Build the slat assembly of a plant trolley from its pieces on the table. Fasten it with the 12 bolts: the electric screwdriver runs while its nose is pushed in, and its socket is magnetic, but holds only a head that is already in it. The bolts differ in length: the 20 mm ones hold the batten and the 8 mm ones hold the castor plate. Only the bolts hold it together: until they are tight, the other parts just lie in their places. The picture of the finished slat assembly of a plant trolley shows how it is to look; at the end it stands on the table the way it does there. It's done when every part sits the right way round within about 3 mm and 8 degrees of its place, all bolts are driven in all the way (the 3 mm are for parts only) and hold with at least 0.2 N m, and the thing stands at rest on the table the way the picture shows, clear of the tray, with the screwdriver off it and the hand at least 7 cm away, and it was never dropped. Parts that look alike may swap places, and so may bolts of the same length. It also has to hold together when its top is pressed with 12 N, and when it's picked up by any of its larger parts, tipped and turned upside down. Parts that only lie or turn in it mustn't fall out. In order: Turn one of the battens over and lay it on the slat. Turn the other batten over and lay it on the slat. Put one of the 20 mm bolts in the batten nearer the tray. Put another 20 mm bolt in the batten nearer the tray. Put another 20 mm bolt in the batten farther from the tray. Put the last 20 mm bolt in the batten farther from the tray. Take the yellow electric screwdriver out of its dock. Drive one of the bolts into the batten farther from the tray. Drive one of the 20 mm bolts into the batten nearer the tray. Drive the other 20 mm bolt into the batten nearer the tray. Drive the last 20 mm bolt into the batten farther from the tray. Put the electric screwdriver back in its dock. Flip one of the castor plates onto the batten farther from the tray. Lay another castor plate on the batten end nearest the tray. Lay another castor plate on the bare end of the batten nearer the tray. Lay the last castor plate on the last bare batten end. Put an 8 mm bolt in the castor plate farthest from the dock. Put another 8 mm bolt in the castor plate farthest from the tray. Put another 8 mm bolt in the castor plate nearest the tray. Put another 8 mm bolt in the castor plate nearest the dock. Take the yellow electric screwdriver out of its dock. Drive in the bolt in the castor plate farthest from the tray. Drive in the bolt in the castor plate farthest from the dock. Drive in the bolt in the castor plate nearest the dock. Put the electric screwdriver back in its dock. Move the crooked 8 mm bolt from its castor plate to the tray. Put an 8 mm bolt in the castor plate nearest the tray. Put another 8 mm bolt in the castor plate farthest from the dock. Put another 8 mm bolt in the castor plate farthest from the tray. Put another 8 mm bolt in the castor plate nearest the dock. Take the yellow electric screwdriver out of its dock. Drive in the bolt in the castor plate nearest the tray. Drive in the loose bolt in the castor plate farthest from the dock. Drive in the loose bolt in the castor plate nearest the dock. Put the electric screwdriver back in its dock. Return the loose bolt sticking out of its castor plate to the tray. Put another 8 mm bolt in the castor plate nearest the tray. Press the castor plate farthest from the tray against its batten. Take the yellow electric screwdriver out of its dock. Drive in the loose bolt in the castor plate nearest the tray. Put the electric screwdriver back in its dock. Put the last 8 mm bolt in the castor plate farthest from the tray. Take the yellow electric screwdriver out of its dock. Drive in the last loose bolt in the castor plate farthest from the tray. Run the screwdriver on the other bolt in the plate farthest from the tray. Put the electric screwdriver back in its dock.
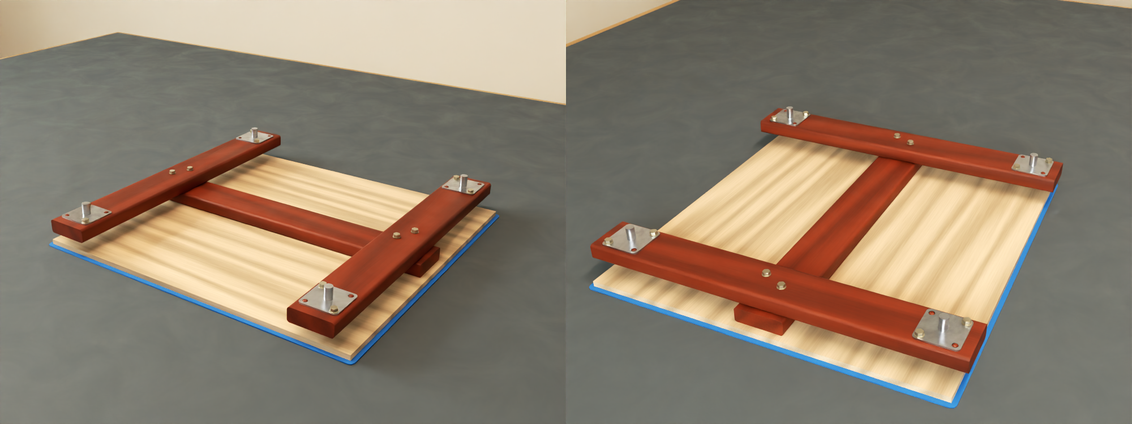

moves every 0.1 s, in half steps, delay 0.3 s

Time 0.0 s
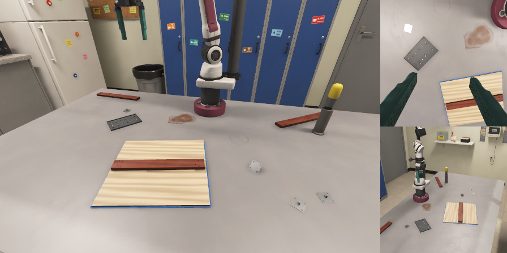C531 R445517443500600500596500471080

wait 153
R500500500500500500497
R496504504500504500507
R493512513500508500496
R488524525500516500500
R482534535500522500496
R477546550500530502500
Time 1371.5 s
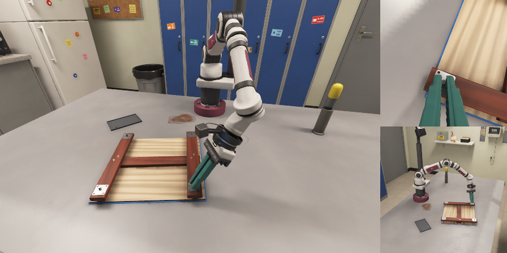C531 R500598333449585485472500596006

hold
hold
hold
hold
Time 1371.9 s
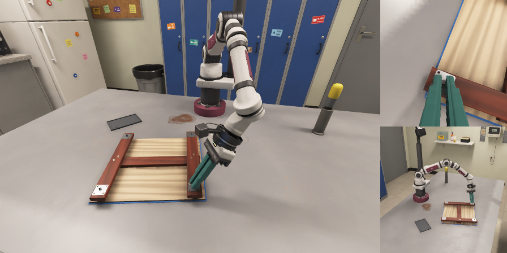C531 R500598333449585485472500596006

hold
hold
hold
hold
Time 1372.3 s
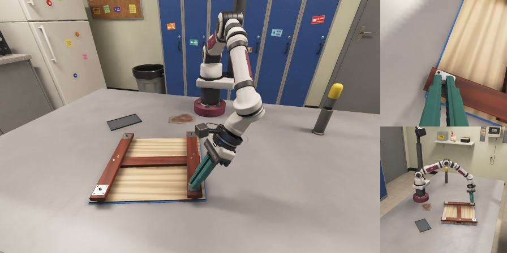C531 R500598333449585485472500596006

hold
hold
hold
hold
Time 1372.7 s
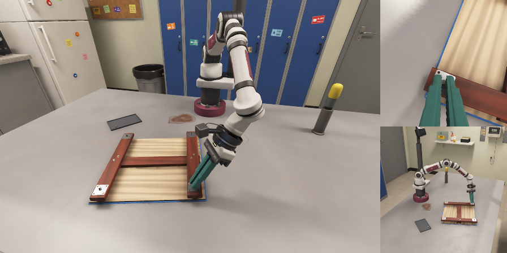C531 R500598333449585485472500596006

hold
hold
hold
hold
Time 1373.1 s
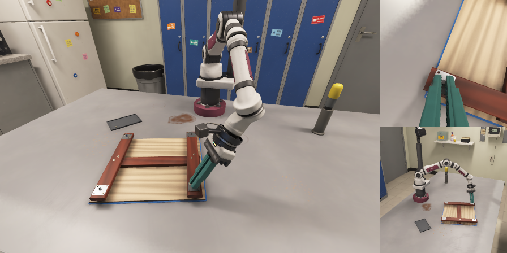C531 R500598333449585485472500596006

hold
hold
hold
hold
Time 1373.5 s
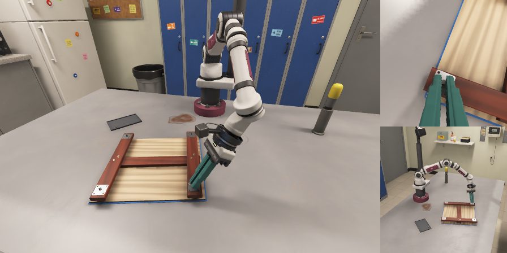C531 R500598333449585485472500596006

hold
hold
hold
hold
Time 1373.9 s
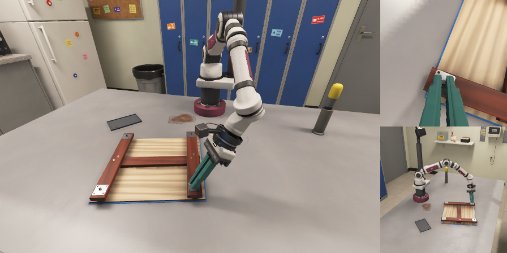C531 R500598333449585485472500596006

hold
hold
hold
hold
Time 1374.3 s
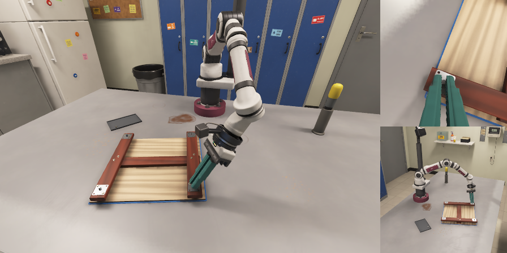C531 R500598333449585485472500596006

hold
hold
hold
hold
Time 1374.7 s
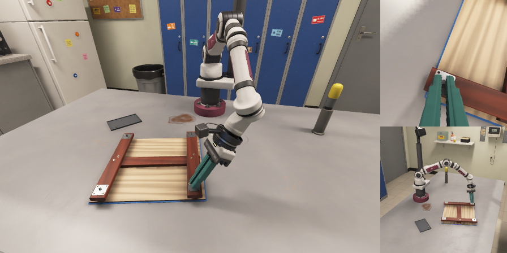C531 R500598333449585485472500596006

hold
hold
hold
hold
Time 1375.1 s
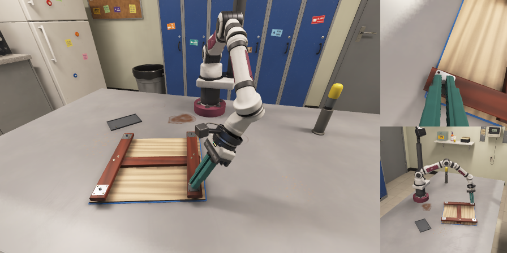C531 R500598333449585485472500596006

hold
hold
R504504494
hold
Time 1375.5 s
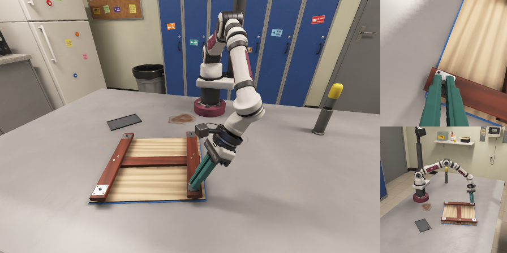C531 R500598333449585485472500596006

R506504494
hold
R507502491
hold
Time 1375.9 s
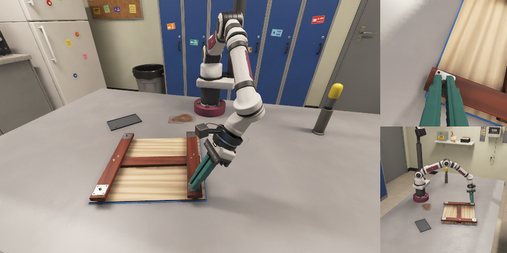C531 R500598333449585486472499596006

R500500500500500500500
R500502498498498498500
hold
hold
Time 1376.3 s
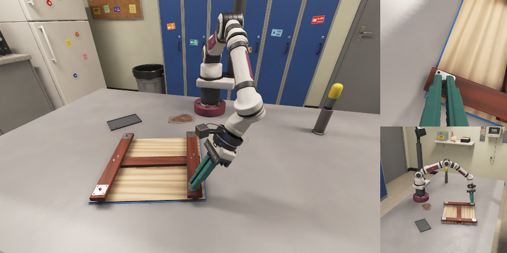C531 R500598333449585486472499596006

hold
hold
hold
hold
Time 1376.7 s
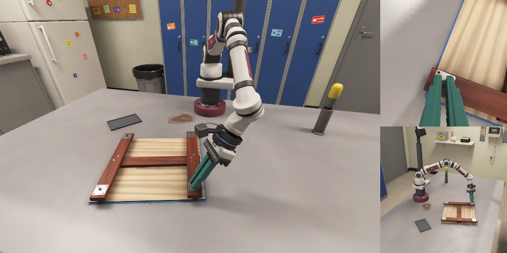C531 R500598333450585485472500596006

hold
hold
hold
hold
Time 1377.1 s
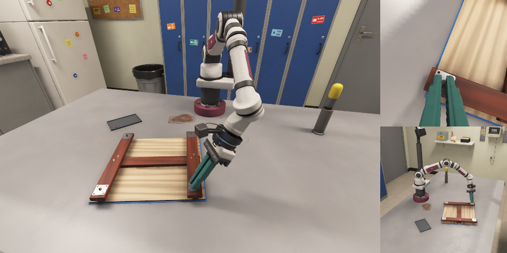C531 R500598333450585485472500596006

hold
hold
hold
hold
